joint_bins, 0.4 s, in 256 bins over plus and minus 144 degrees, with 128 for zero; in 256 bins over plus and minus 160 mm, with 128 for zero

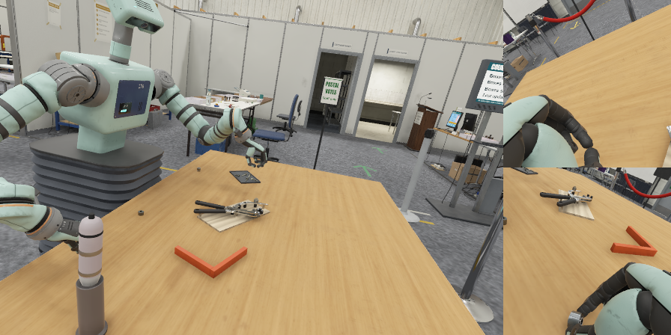R joints -18 54 25 97 127 -89 -14, 302 -461 23, -19 36 -91, 88 47 0, 4, tips 13 27 105, 13 52 106, 5 37 56. L joints 55 16 -31 96 51 -127 122, 584 62 127, 12 -20 -97, -86 -51 0, 0, tips 15 -32 90, 15 -47 91, 6 -37 62. Torso joints 206. Base. Camera 739 -945 449, -16 94 -30, 97 21 14

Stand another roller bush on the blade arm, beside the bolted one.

134 132 121 115 144 119 130 0 128 128 128 128 128 128 128 128 128 128 128 128 128 128 128 128 0 128 128 128 128 128 128 128 128 128 128 128 128 128
